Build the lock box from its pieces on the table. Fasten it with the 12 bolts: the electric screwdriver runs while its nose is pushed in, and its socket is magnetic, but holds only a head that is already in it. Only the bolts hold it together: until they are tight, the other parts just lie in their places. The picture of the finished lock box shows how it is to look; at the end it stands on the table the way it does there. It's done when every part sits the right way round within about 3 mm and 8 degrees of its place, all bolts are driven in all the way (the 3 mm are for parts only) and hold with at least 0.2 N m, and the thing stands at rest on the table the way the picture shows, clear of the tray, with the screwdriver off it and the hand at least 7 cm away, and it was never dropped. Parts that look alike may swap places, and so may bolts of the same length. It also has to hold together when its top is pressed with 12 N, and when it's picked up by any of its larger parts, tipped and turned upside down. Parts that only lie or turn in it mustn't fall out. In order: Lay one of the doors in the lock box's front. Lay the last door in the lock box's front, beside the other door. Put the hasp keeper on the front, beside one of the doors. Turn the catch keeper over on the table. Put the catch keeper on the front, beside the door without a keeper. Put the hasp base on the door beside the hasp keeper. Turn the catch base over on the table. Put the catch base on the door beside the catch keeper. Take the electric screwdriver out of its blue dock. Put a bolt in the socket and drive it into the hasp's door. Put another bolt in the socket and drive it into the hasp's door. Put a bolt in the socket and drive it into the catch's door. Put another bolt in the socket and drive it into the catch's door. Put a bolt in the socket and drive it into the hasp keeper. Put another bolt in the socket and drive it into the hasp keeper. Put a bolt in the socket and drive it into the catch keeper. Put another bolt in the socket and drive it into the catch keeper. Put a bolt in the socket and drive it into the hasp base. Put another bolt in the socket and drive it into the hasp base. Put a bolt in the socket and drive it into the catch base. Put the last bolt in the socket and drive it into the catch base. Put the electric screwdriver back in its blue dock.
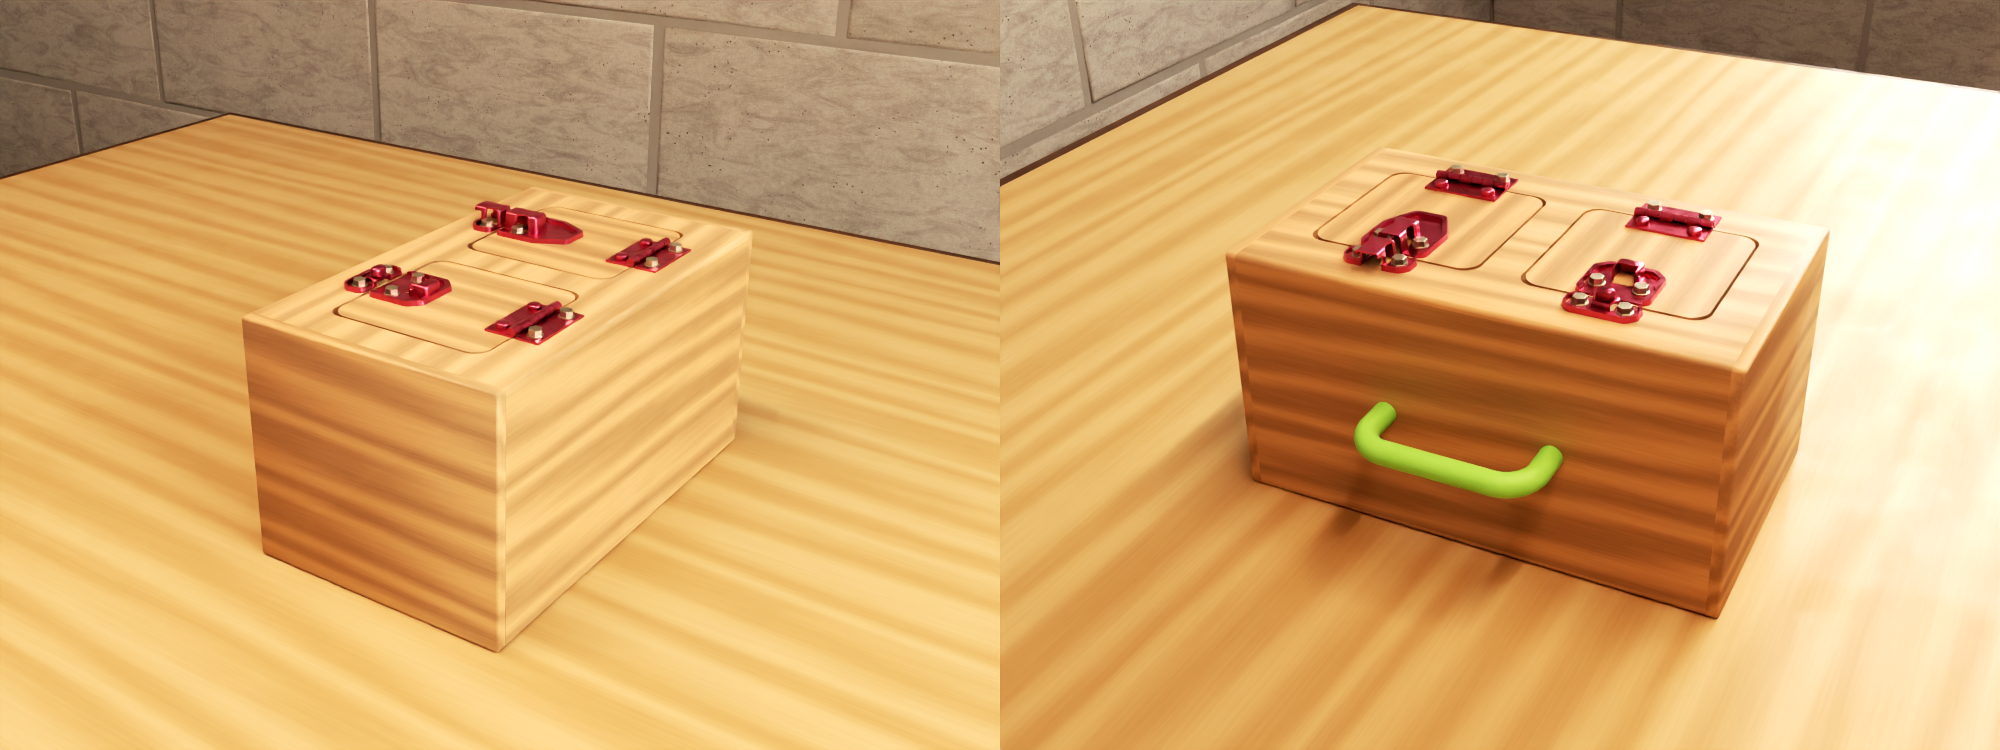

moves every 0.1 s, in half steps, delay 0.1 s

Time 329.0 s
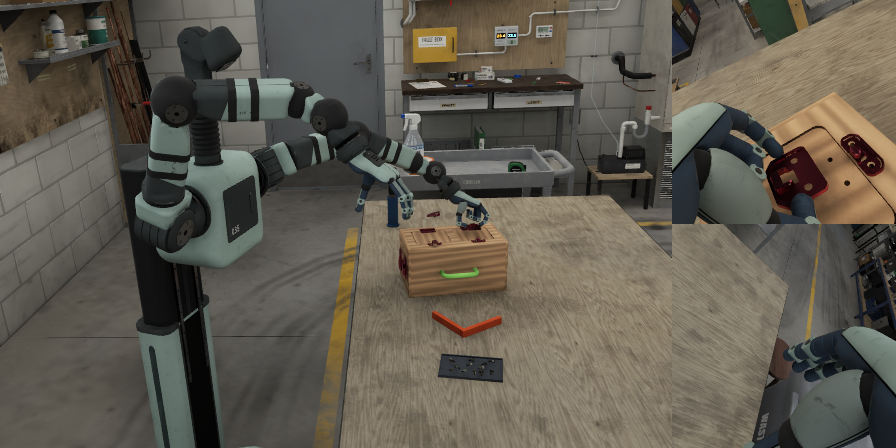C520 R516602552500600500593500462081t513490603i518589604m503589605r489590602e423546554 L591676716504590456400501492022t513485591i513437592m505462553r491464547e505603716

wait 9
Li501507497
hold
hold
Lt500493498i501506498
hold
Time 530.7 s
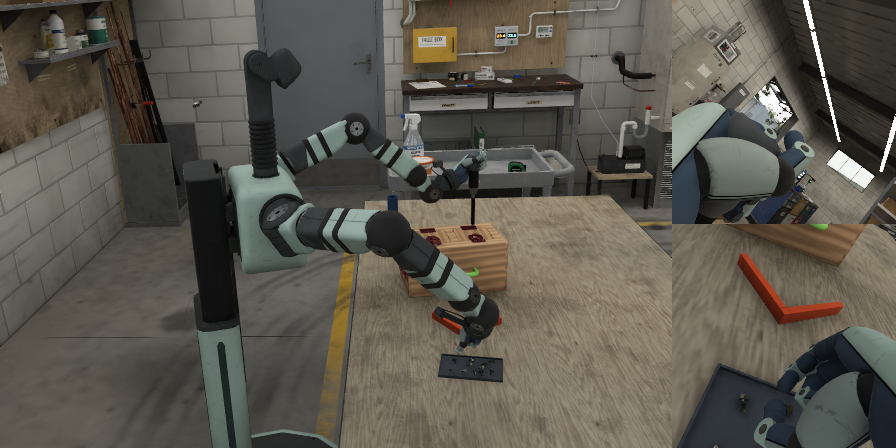C520 R562708599467593517547500588002t514529590i515551591m505536562r492534556e517615556 L605627729587470462469527409000t533448587i517469567m504473563r493476558e505599724

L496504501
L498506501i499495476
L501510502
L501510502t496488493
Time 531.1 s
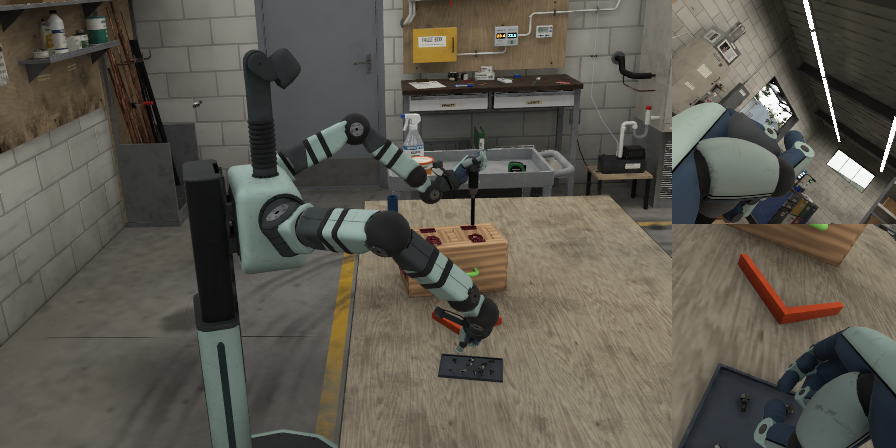C520 R562708599467593518547500588002t514529590i515551591m505536562r492534556e517615556 L605627729588470462469527409000t533448587i517469567m504473563r493476558e506600724

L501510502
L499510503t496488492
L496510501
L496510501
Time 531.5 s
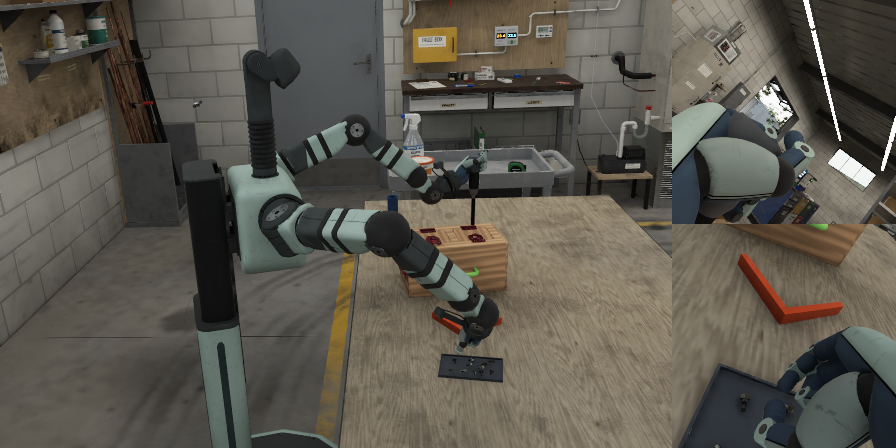C520 R562708599467593518547500588002t514529590i515551591m505536562r492534556e517616556 L606628729588471462469527409000t533448587i517469567m504473563r493476558e506600724

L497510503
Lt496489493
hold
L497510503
